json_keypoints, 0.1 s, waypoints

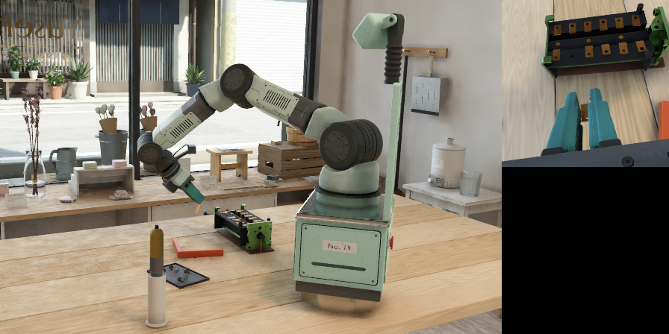R 475 -282 144, -48 -51 -72, -73 68 0, 13. Camera -154 1513 623, 25 -95 -20, -97 -26 3
{"arm": {"points": [532.1, -221.4, 230.6, 487.2, -293.6, 144.3, 462.7, -271.0, 144.4]}}

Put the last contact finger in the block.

{"arm": {"points": [509.0, -286.1, 174.1, 436.1, -372.1, 130.2, 415.7, -349.3, 130.1]}}
